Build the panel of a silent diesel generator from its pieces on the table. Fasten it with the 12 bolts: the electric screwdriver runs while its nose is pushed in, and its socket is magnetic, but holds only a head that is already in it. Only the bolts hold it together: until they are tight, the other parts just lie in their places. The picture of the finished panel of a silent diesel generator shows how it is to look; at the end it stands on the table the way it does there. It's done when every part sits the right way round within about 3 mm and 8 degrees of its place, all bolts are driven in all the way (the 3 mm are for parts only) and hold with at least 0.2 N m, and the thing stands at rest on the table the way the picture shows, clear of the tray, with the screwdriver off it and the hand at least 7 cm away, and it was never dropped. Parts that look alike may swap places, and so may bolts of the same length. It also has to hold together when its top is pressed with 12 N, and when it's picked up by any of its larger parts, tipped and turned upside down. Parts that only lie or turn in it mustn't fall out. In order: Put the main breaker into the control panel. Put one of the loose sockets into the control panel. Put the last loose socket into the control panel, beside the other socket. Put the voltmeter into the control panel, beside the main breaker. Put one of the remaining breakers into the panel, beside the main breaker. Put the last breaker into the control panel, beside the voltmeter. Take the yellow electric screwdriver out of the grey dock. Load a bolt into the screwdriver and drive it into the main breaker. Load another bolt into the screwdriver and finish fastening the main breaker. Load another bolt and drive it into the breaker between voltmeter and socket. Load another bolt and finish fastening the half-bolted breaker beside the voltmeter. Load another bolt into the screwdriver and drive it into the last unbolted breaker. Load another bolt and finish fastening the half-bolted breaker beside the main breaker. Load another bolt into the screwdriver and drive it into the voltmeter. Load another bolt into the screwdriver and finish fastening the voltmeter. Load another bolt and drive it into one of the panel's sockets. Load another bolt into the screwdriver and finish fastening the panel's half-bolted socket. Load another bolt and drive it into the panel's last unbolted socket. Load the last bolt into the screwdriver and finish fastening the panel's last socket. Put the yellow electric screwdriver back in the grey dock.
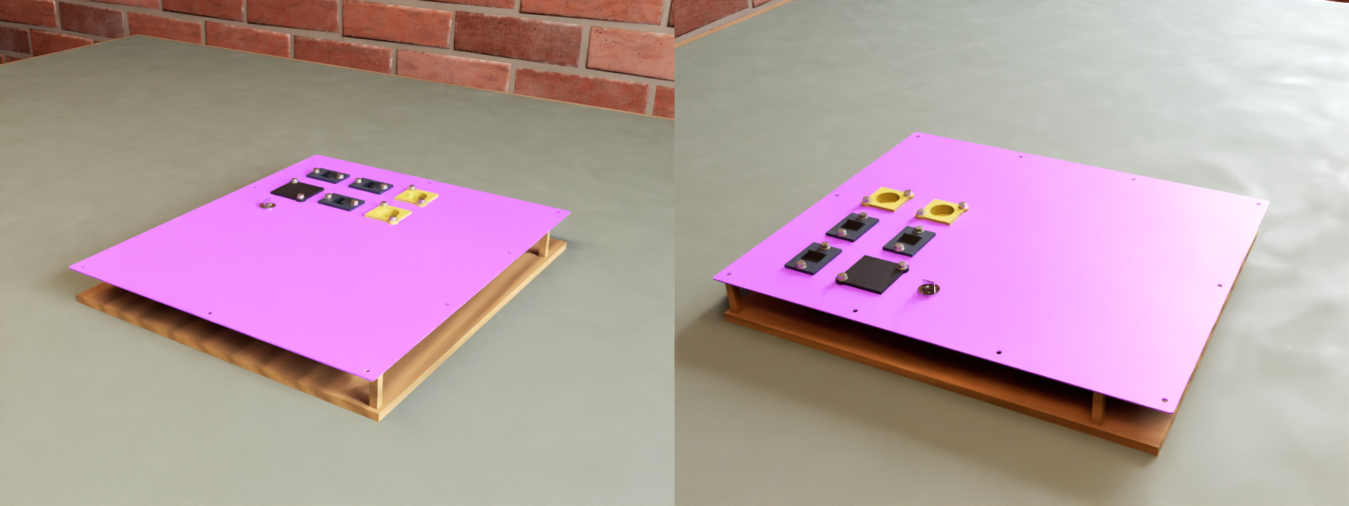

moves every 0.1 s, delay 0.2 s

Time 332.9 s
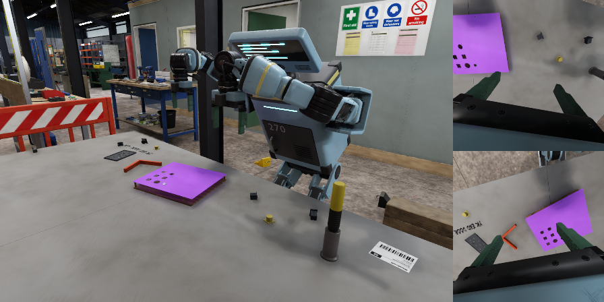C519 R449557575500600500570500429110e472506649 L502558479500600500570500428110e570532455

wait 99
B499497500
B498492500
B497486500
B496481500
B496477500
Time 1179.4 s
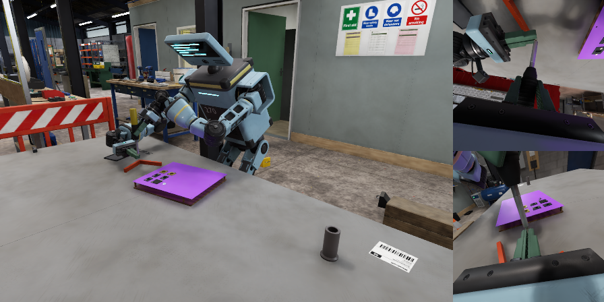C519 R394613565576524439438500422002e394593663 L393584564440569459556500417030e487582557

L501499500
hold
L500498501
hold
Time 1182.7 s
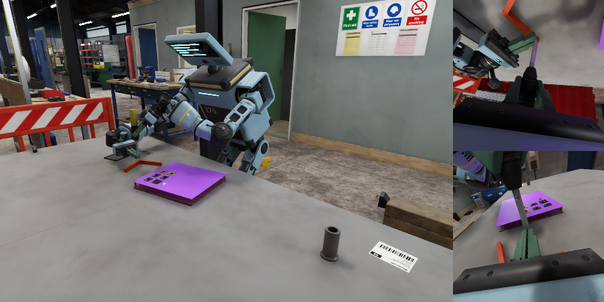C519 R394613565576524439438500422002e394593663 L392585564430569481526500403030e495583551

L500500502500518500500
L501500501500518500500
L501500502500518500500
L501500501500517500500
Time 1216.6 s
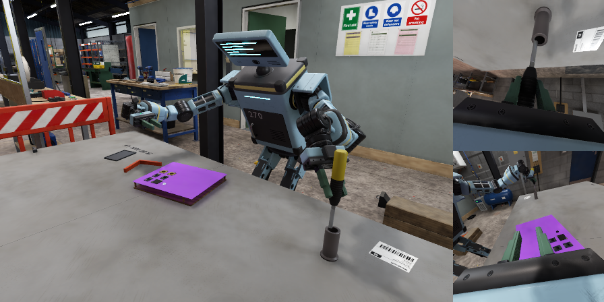C519 R421575559576524440438500422030e439572641 L570583407514569429598500519030e614569499

L501503500
L502504501
L502504501
L501503501
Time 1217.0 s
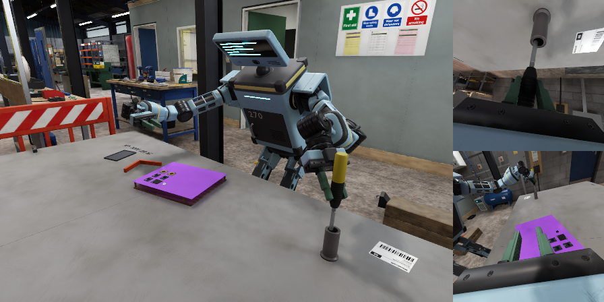C519 R421575559576524440438500422030e439572641 L571584407514569429598500519030e614570499

L501503501
L501503501
L502503500
L502503500
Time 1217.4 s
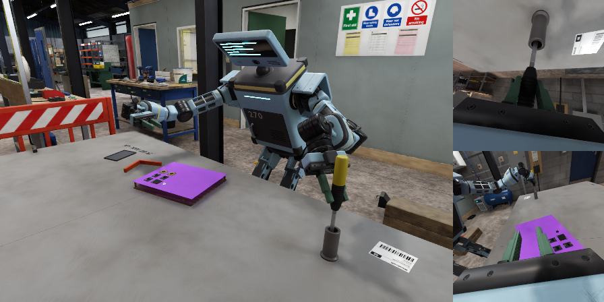C519 R421575559576524440438500422030e439572641 L572587408514569429598500519030e616571500

L502503501
hold
L500499500
hold
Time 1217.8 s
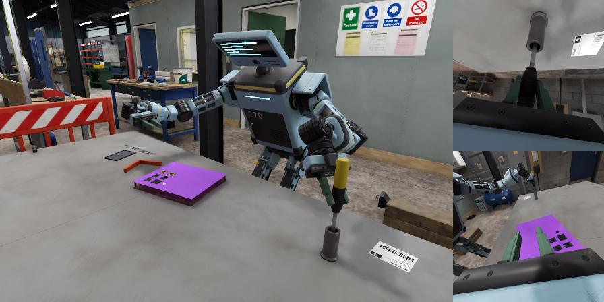C519 R421575559576524440438500422030e439572641 L573588408514569429598500519030e616571500

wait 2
L500501501
L499503501
L499506500
L500511500
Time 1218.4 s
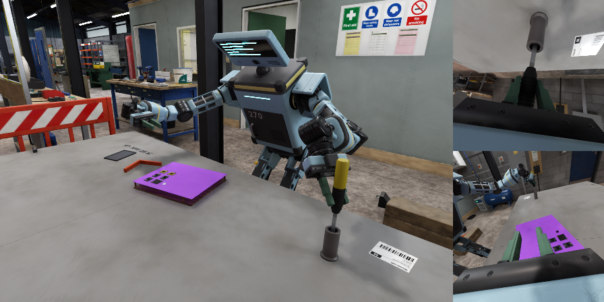C519 R421575559576524440438500422030e439572641 L573589408514569429598500519030e617572500

L500515500
L500518500
L500519501
L500516501499499500500
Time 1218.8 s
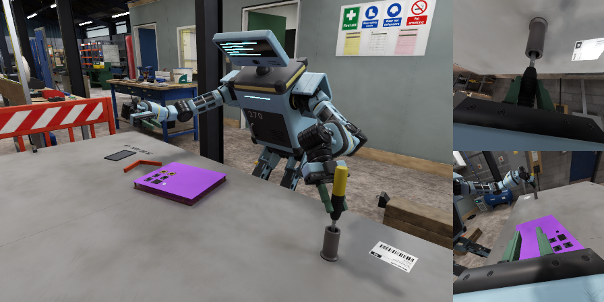C519 R421575559576524440438500422030e439572641 L572594408514569429598500519030e617573501

L500511500
L500507500
L500504500
hold
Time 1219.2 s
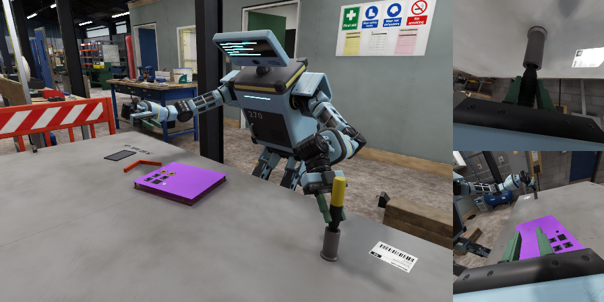C519 R421575559576524440438500422030e439572641 L572601408514569429598500520030e617576502

hold
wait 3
L500501500e502497499
L500503500
L501503500
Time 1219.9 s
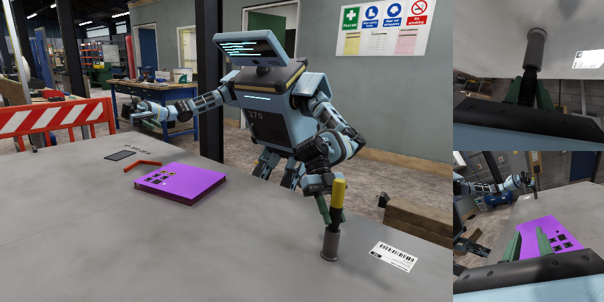C519 R421575559576524440438500422030e439572641 L572602408514569429598500520030e617577502

L500503501
L500503500
L500504500
L500505500
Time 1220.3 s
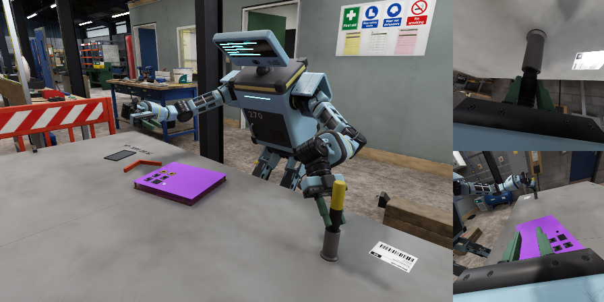C519 R421575559576524440438500422030e439572641 L572603408514569429598500520030e617576502

L500505500
L500500500
L500500499
hold
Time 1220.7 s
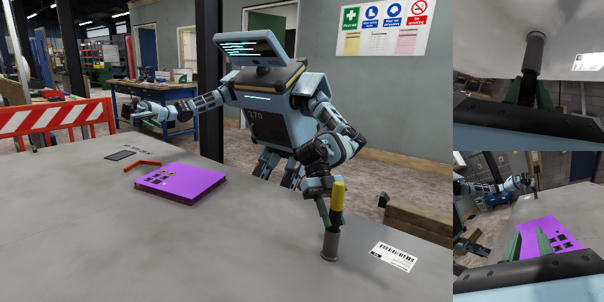C519 R421575560576524440438500422030e439572641 L572604408514568428598500520030e617577503

hold
hold
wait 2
L500501499500500500520
hold
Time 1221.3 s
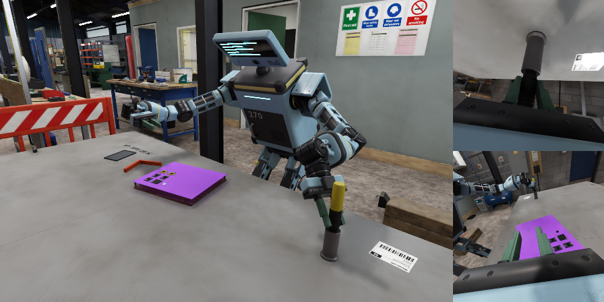C519 R421575559576524440438500422030e439572641 L572604408514569429598500520030e617577502

hold
L500500500
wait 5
L500498502
L499495505500500500507
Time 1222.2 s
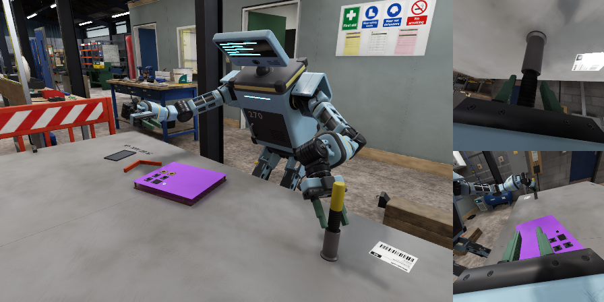C519 R421575559576524440438500422030e439572641 L572605408514569429598500520050e617577502

L498491509
L497488513500500501507
L496485517
L496482519500500500507
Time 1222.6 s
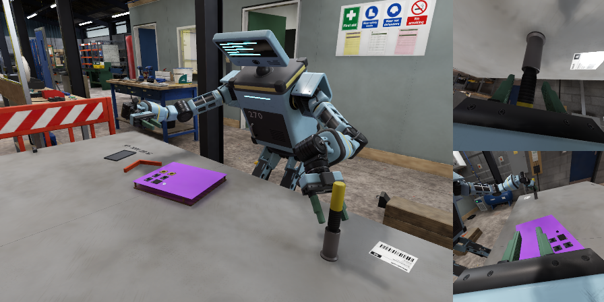C519 R421575559576524440438500422030e439572641 L572602411514569429598500520063e618577503

L496483517
L497486514
L499490510
L500493507
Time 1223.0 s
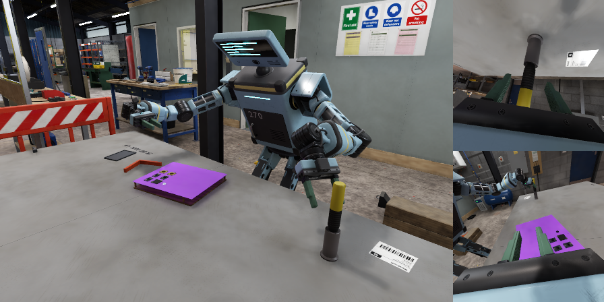C519 R421575559576524440438500422030e439572641 L570594418514569429598501519071e622575503

hold
hold
hold
hold
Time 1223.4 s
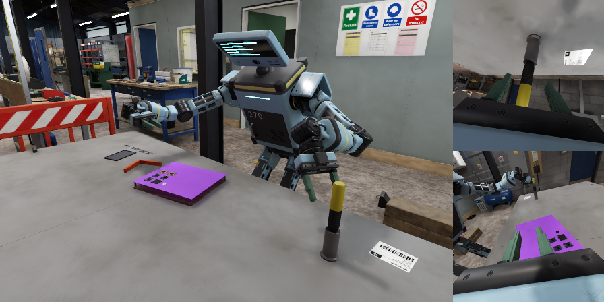C519 R422575559576524440438500422030e439572641 L570592421514569429598500519071e623575503

hold
hold
hold
hold
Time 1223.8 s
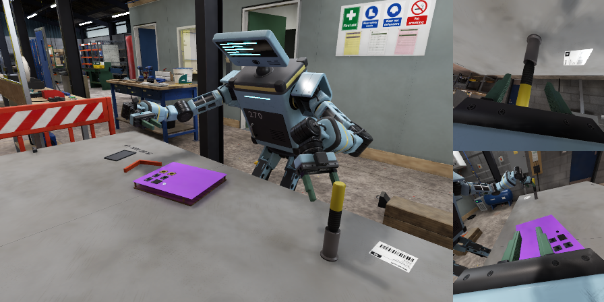C519 R421575559576524440438500422030e439572641 L570592421514569429598500520071e623575503

hold
hold
hold
hold
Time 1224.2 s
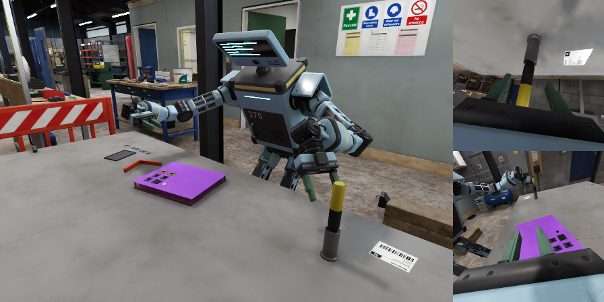C519 R421575559576524440438500422030e439572641 L570592421514569429598500520071e623575503

done
